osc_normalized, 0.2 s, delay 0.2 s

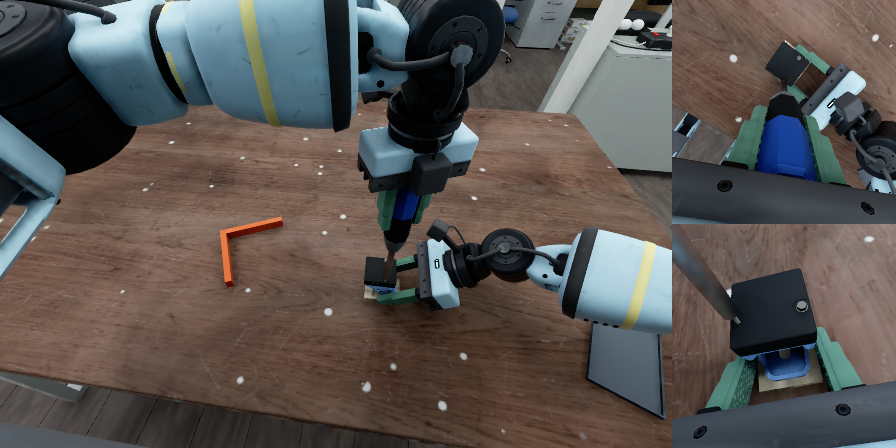R 506 -40 776, 0 82 -57, 100 1 0, 52. L 486 -34 980, 1 0 -100, 40 -92 0, 33. Base. Head 8 48. Camera 207 11 1265, 66 9 -74, 14 -99 0

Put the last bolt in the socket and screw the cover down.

[0.000, 0.000, 0.000, 0.000, 0.000, 0.000, 0.25, 0.001, 0.000, -0.007, 0.000, 0.000, 0.000, 1.00, 0.000, 0.000, 0.000, 0.000, 0.000]
